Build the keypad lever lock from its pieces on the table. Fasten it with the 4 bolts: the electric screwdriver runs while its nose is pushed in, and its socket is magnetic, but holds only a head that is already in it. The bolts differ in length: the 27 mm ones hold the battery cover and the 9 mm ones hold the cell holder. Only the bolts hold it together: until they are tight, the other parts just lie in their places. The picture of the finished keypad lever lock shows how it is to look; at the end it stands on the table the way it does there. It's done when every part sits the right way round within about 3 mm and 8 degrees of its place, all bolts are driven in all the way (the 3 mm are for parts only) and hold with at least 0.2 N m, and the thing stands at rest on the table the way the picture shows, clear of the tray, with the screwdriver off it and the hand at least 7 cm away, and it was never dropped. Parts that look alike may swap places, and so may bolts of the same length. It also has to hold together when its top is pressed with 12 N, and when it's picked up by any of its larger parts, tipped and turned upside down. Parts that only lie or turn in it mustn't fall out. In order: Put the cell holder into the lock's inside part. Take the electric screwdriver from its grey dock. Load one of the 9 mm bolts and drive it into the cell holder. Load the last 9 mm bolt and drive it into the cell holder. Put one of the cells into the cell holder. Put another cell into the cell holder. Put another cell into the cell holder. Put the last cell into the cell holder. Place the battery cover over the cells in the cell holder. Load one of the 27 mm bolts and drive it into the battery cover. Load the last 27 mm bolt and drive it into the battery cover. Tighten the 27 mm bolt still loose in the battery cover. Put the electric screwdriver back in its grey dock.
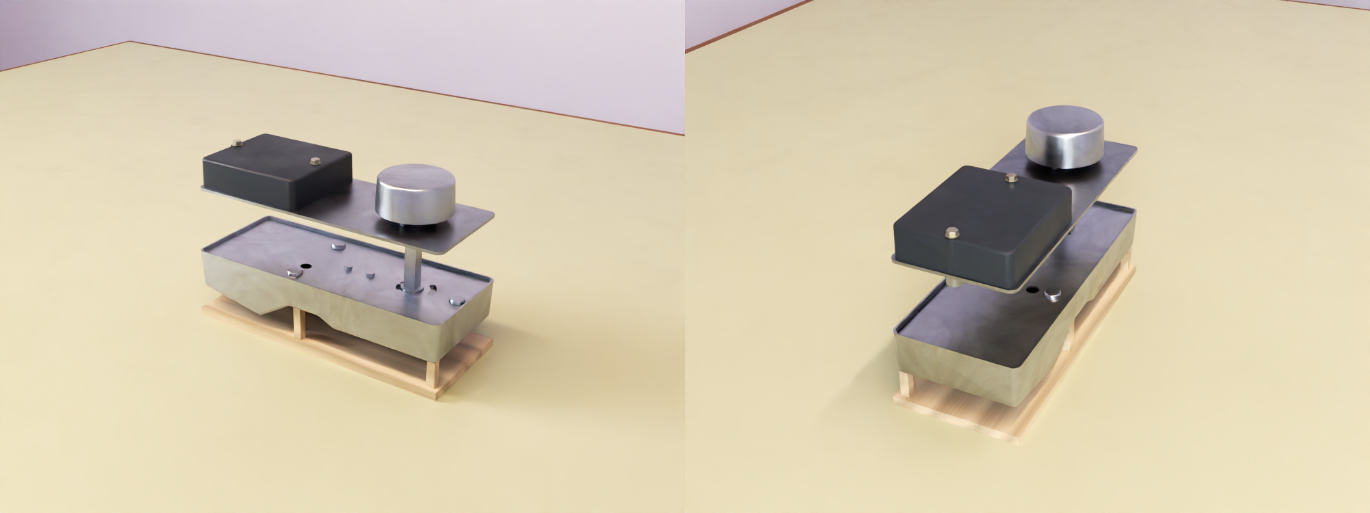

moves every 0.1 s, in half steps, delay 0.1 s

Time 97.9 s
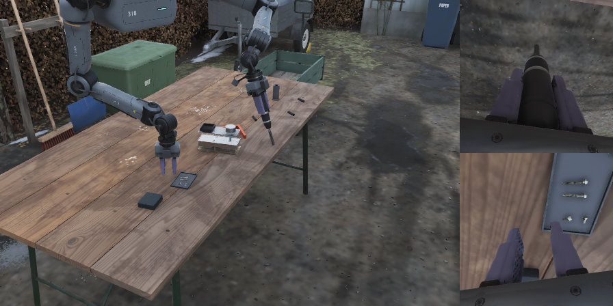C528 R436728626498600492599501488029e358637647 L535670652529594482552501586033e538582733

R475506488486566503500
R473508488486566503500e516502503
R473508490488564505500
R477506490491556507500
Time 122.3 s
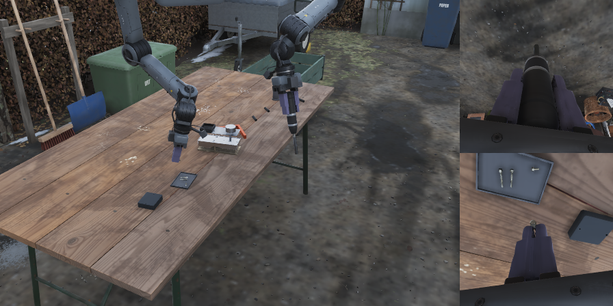C528 R445712623477597496517500401002e406615677 L554648597517594470587501550033e595560667

R520496476474506482500 L455516488494510497500
R527494468464508475500 L438522483490514495500
R535494459457510468500 L424526480490518495500
R540494454455512462500e482488544 L416528481492520497500e465528465
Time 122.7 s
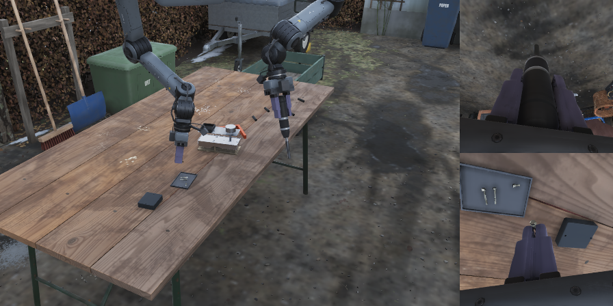C528 R449711618488597479511480403002e406614685 L545651595517592464590500544033e591565663

R546496456458512453500 L410526484494520499500
R549500464467510445500 L411524490496522498500
R552506477481510439500 L411526498498524500500e461524467
R551512488495506436500 L410526504502524500500
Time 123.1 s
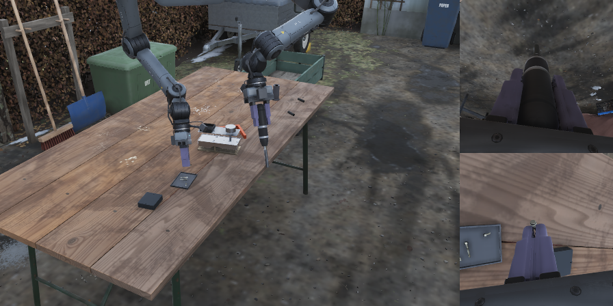C528 R460710609520584450487452413002e402612692 L523658591512590457596500527033e581573653

R550518498506502435500e479508468 L410524510508524501500
R547520504517498436500 L407526518514524503500
R545522510523494438500 L410524528520524502500
R543520512523492440500 L413522538526524500500e432524460
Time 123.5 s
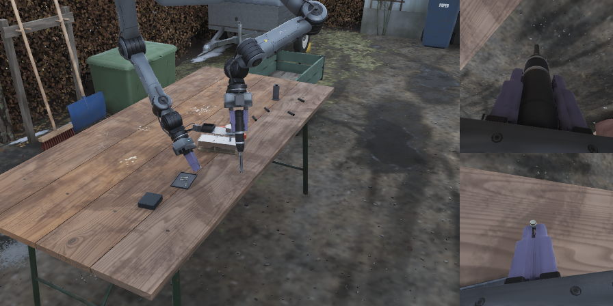C528 R470714608552571453468465412002e400613686 L506664593504592462599500511033e572577648

R535516513522492448500 L418520547530524499500
R529514510518492456500 L424516553536524499500
R521510506513494469500 L434512554536522497500e424506460
R510504501508496481500 L448508545530518497500e434488455
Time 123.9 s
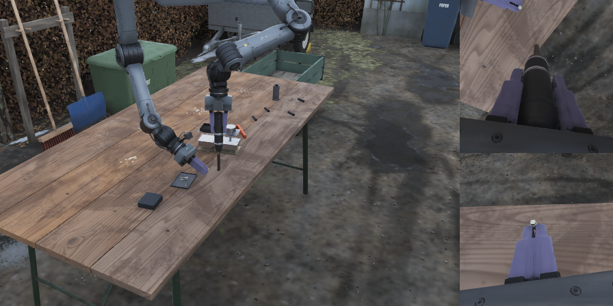C528 R478718611578552466464493407002e402616667 L487669603499599484600500492033e556582639

R504502502505498492500 L468512529520512498500
L487516513
L497510506502502500500
hold
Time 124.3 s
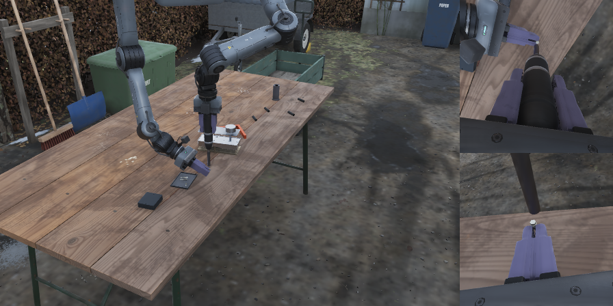C528 R479718611583546469465500406002e404615658 L479672610500600499599500483033e546582634

hold
hold
hold
hold
B499497505
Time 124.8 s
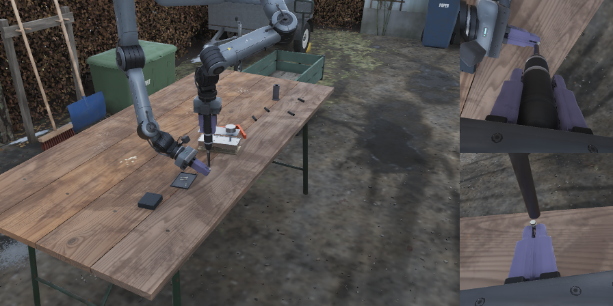C528 R479718612583546469465500406002e404615658 L479673610500600499598500482033e546582634

B497493513
B495487522
L498498500502500500500 B493482530
B491477538
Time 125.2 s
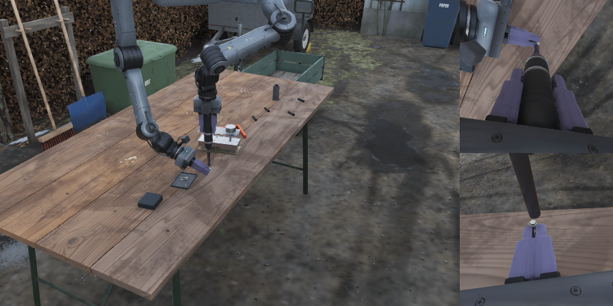C528 R479718613585546473470500405002e402615656 L479673612500600500599500487033e545582637

B489472546
B487468554
B486464560
B486460566
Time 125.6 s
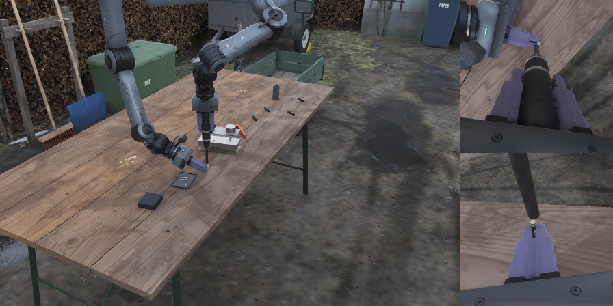C528 R477718618588546486484500401002e395615650 L477673617500600500600500502033e538582651

B485457571
B484455575
B484454577
B484452579
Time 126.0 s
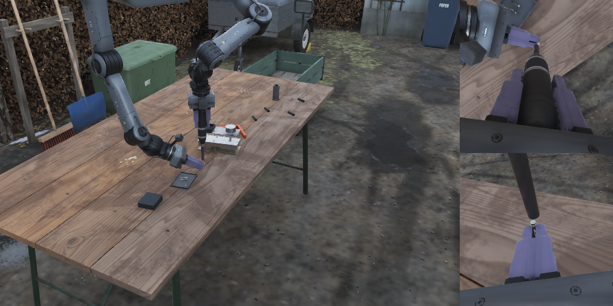C528 R472719625588546506506500400002e386615638 L472673624500600500597500524033e526582669

B483451581
B483451581
B484452580
B484453578
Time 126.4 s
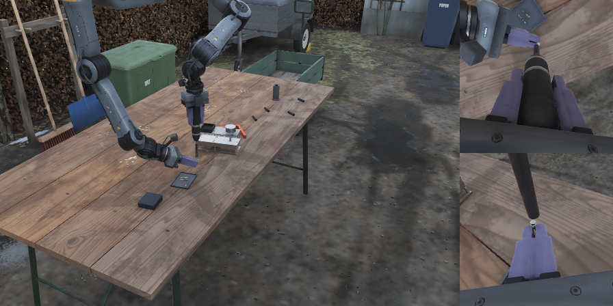C528 R465719630584546527531500405002e378615622 L466673629500600500588500547033e506582687

B484455576
B485457571
B486460567
B487464561
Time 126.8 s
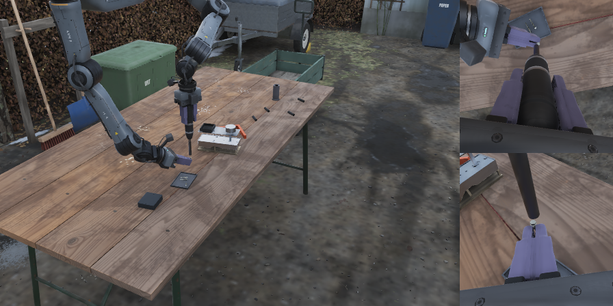C528 R458719634576546545551500414002e375615606 L459673633500600500575500566033e485582699

B488468554
B489472547
B490476540
B492481532
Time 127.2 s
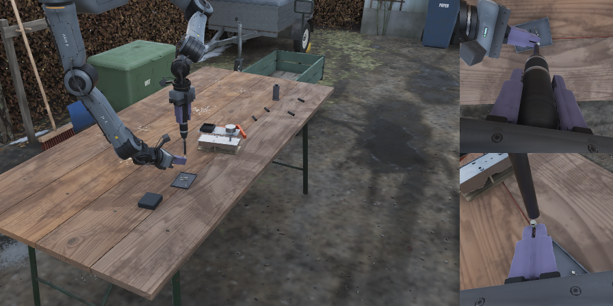C528 R453719635568546557565500424002e375615594 L454673635500600500564500577033e468582704

B495486523
L502498502 B497492514
B498497506
hold
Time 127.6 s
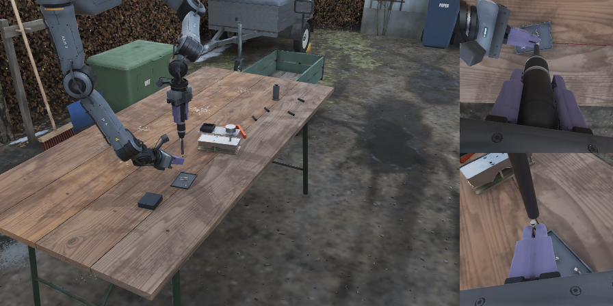C528 R451718636564546561569500428002e376615589 L452673635500600500559500581033e460582705

hold
hold
hold
hold
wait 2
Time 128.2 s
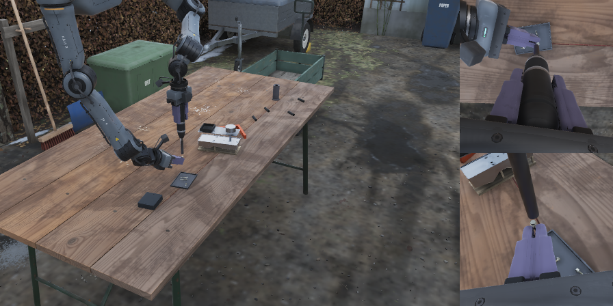C528 R450718636564546561569500428002e376615589 L451673636500600500559500581033e460582705

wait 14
L500500500
L500504504
L501510506
L501510506
R500498500 L500506502
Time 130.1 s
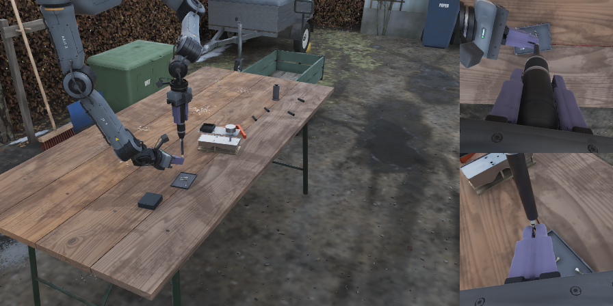C528 R450718636564546561569500428002e376615589 L452674636500600500559500581033e459582706

L500504500
L500502500
L500502502
hold
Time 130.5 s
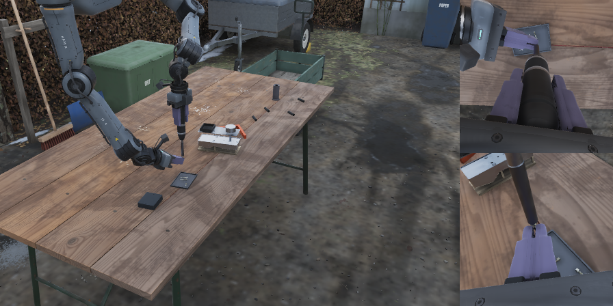C528 R450718636564546561569500428002e375615589 L452676637500600500559500581033e459583706

L500500502
L498500500
L498500498
hold
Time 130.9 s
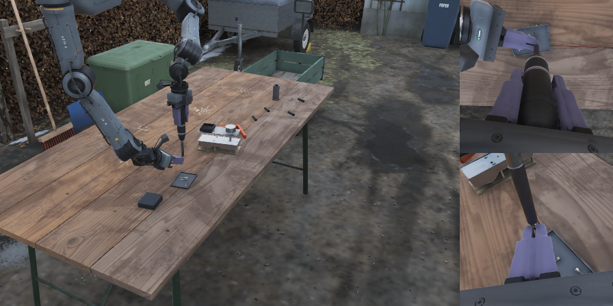C528 R450718636564546561569500428002e375615589 L452676637500600500559500581033e459583706

hold
L502500498
L504500500
hold
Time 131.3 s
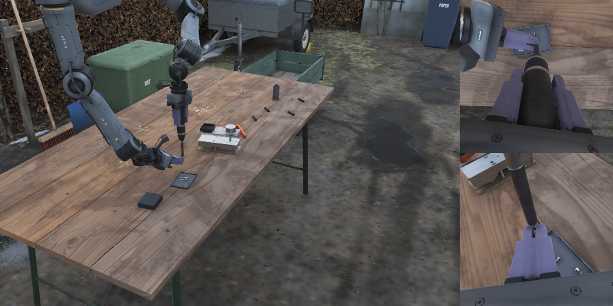C528 R450718636564547561569500428002e375615589 L451676636500600500559500581033e459583706

hold
L500500502
hold
hold
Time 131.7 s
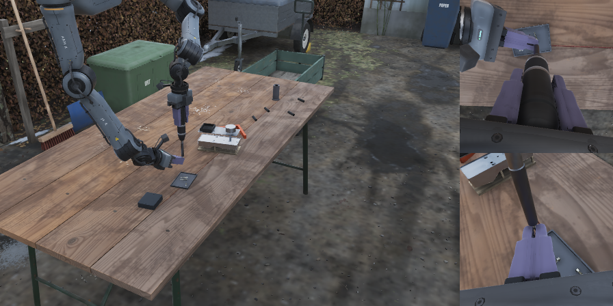C528 R451718636564547561569500428002e375615589 L452676637499600500559501581033e459583706

L498500500
L498500498
L500500498
hold
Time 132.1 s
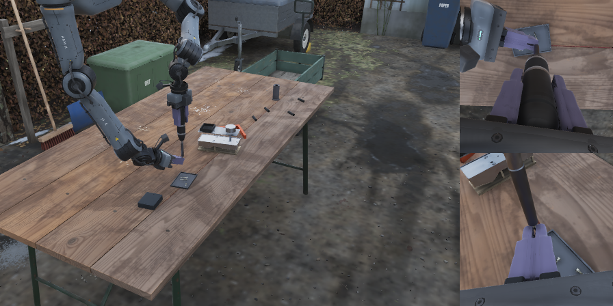C528 R450718636564547561569500428002e375615589 L451676637500600500559500581033e459583706

L502500500
hold
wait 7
L500498500
L498496500
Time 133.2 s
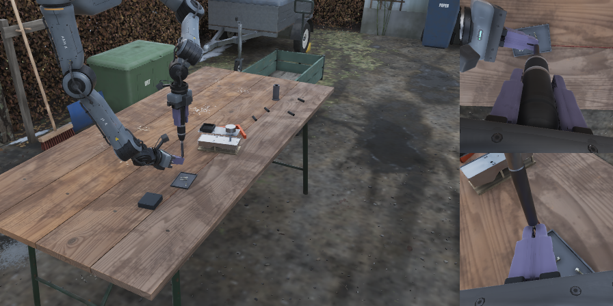C528 R450718636564547561569500428002e375615589 L452676637500600500559500581033e459583706

L498496500498512500500
L498498500498524500500
L500500500500520500500
L502502498
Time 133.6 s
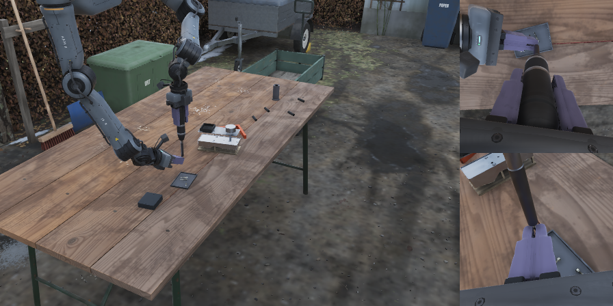C528 R450718636564546561569500428002e375615589 L451676637500600499567500574033e459583707

hold
hold
hold
L500500500
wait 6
L500498500
L500496500500508500500
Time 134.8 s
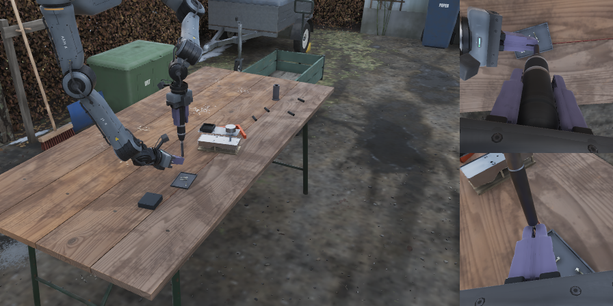C528 R450718636564547561569500428002e375615589 L451676637500600500568500573033e459582706

L500496498500522500500
L500500498500522500500
L500502498
R500500500
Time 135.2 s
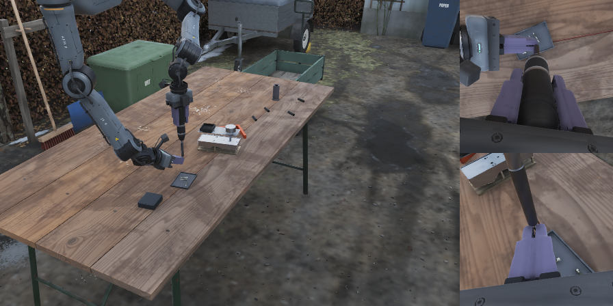C528 R450718636564546561569500428002e375615589 L451676636500600500576500565033e460582705

L500500500
hold
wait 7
L500498500
L500496500498506502500
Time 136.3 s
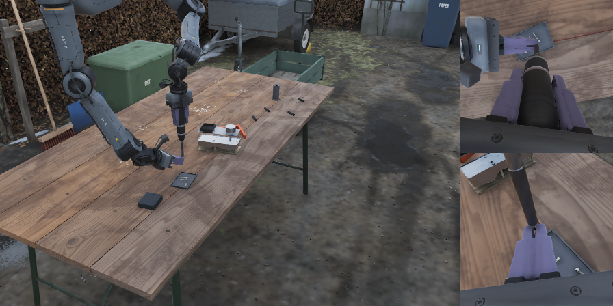C528 R450718636564547561569500428002e375615589 L451676636500600500577500564033e460582705

L500498500498520502500
L500500498500522500500
L498500498500512500500
L498502498
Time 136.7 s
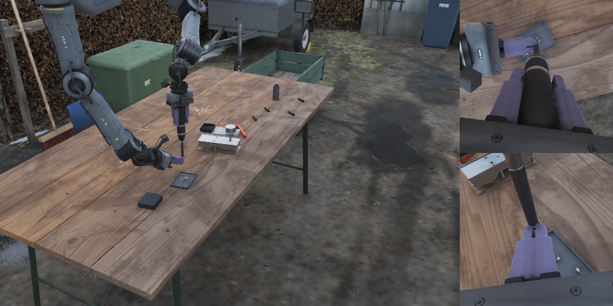C528 R450718636564546561569500428002e375615589 L451676637500600500583500556033e460581705

hold
L500500500
L500500500
hold
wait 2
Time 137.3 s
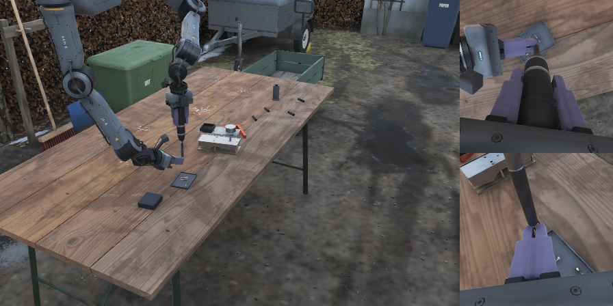C528 R450719636564547561569500428002e375615589 L451676636500600500584500555033e460581705

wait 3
L500498500
L500496500500504500500
L500498500500514502500
L500498500500524502500e508488497
L500500500500518502500
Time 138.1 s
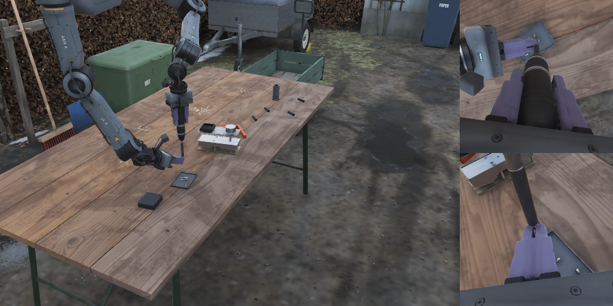C528 R450718636564546561569500428002e375615589 L451676636500600500586500551033e461580705

hold
L500502500500500500500
hold
hold
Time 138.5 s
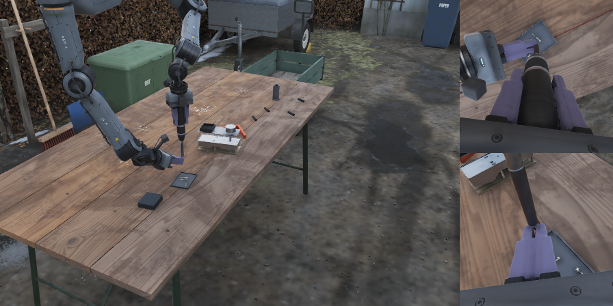C528 R450719636564547561569500428002e376615589 L451676636500600500590500544033e461579704

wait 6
L500498500
L498496500
L498496500500506500500
L500498498500520502500
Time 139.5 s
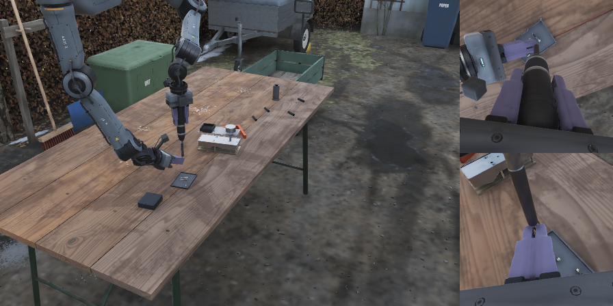C528 R451718636564546561569500428002e376615589 L451676637500600500590500544033e461579704

L500498498500522502500
L500500500500512500500
hold
L500500500
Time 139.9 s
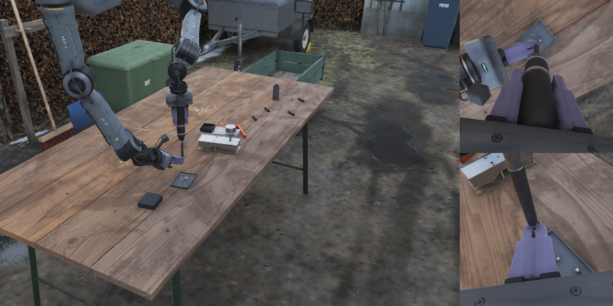C528 R450718636564546561569500428002e376615589 L451676636500600500595500533033e462579704

L500500500500500502500
hold
hold
hold
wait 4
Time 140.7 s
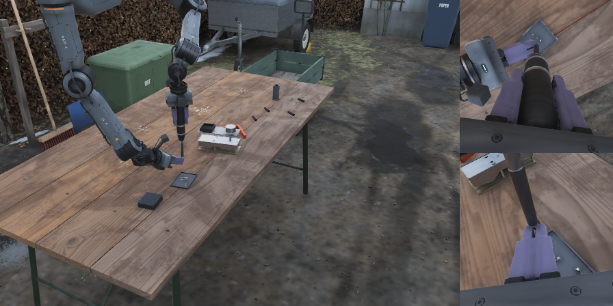C528 R450718636564547561569500428002e376615589 L451676636500600500595500533033e462579704

L500498500
L500496500500504502500
L500496500500516502500
L500498500500524502500
L500502498500516500500
hold
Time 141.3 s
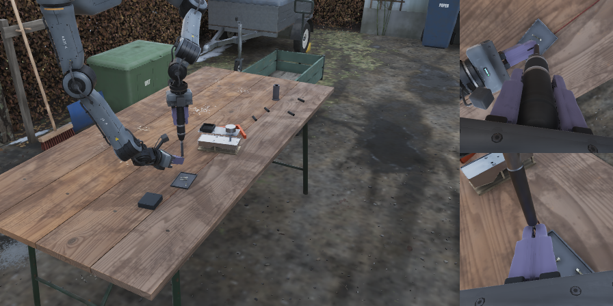C528 R450718636564546561569500428002e376615589 L451676637500600500597500523033e462578704

hold
L500500500
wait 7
L500498500
L500496500498502502500
L500496500498514502500
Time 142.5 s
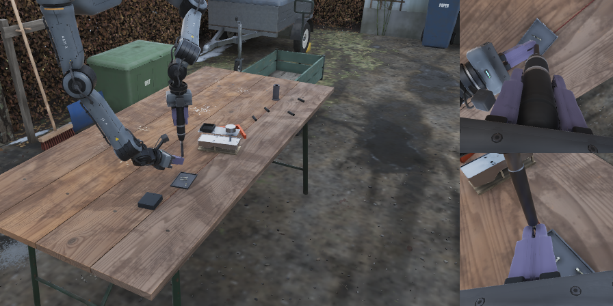C528 R450718636564547561569500428002e376615589 L451676636500600500598500521033e462578703

L500498500500524500500
L500500498500518500500
L500502498e504494496
hold
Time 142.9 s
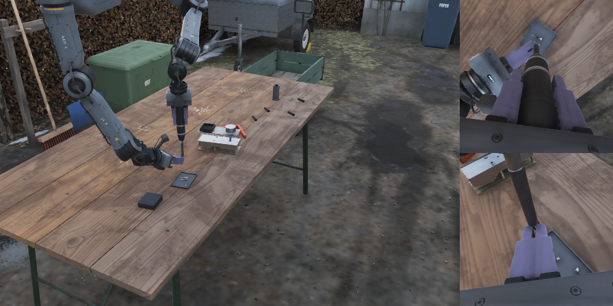C528 R450718636564546561569500428002e375615589 L451676636500600500600500508033e463576703

hold
hold
L500498500
hold
hold
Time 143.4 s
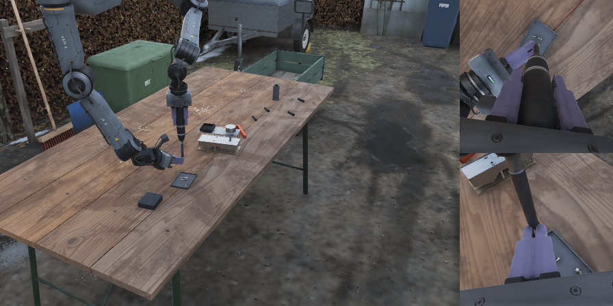C528 R450718636564546561569500428002e375615589 L451677636500600500600500508033e463576703

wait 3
R500502500500500500514
R500502500500500500506
L500494500
L500488500
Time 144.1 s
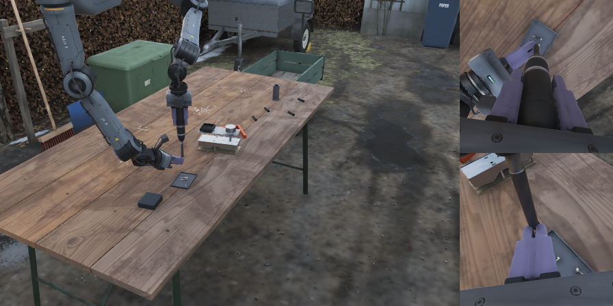C528 R450718636564546561569500428002e376615589 L451677636500600500600500508033e463576703

L502484500
L502482500
L500486500
L500492500
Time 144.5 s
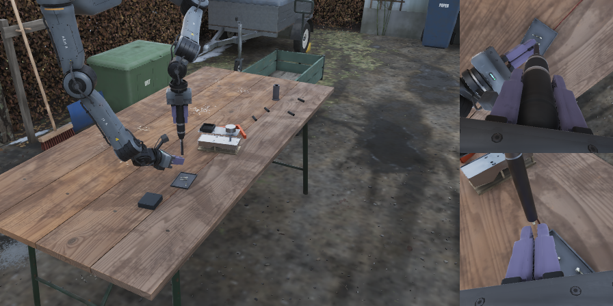C528 R450719636564546561569500428006e376615589 L451674636500600500600500508033e464575703

hold
hold
hold
hold
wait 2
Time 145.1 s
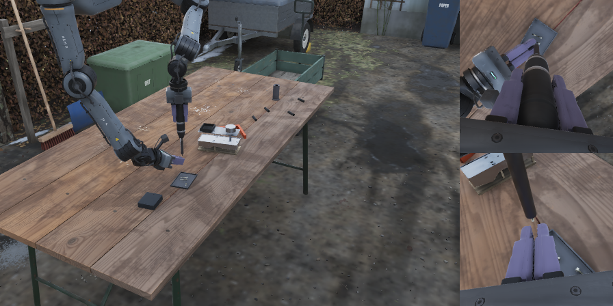C528 R450719636564546561569500428006e376615589 L451673636500600500600500508033e464575703

hold
hold
hold
hold
L500498500
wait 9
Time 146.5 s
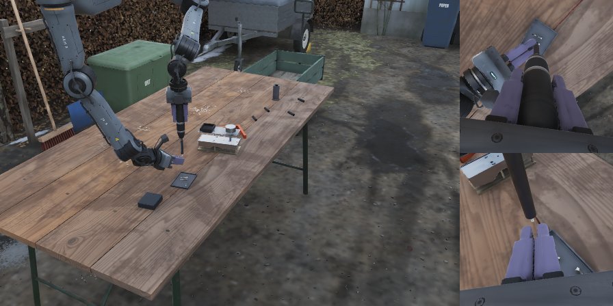C528 R450719636564546561569500428006e376615589 L451673636500600500600500508033e464575703

hold
hold
hold
hold
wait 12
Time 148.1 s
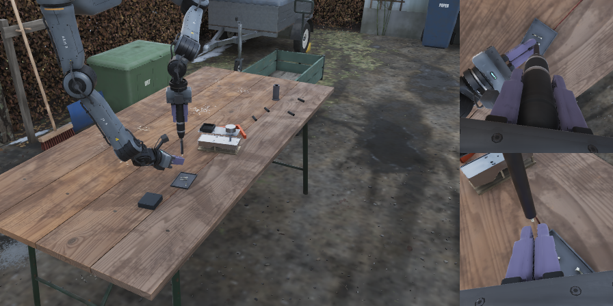C528 R450719636564546561569500428006e376615589 L451673636500600500600500508033e464575703

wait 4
R496496494500500500507 L500496500
R487488485 L500490500
R479486468492496501514 L502488502498498500500
R480488450478488498500 L504488506498494500500
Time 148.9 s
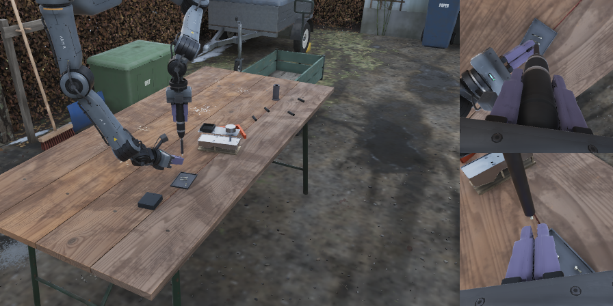C528 R449717635564546561569500428006e372616588 L451672636500600500600500508033e464575704

R490494433464480497500 L513488515496488498500
R503500421452474498500 L522490524490480497500
R513502419446470499500 L531490539486468495500
R513502421444470499500 L539490555482458496500
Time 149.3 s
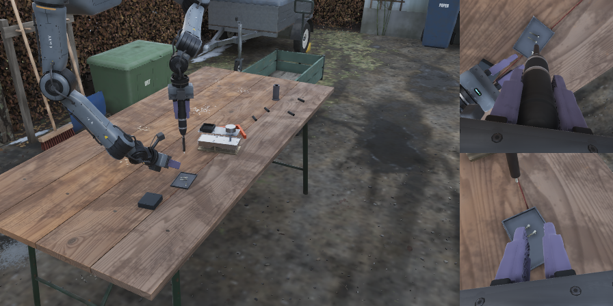C528 R447716620557561556578482441020e360615581 L454670639501600495598500518033e465574711

R513500417444468499500 L540490567482450496500e487492611
R513494417446466503500e507488439 L537490577488446495500
R516486410446464507500 L529490584496444498500
R514478408449460510500 L522492588502444502500
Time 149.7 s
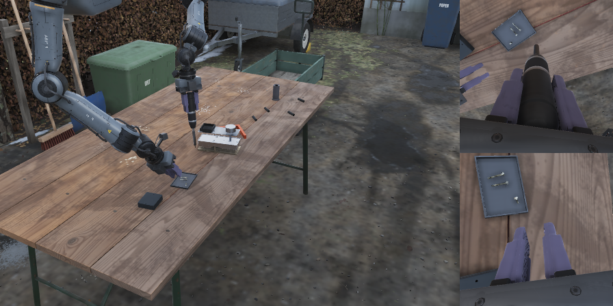C528 R450715600543583535590462479020e359612566 L463668656510598485583500556033e461572739

R512472411453458514500 L512496591506446505500
R514464410455458516500 L504500592509448511500
R517458412455458518500 L497504583509454515500e485488539
R519456412458458520500 L496504569509462515500
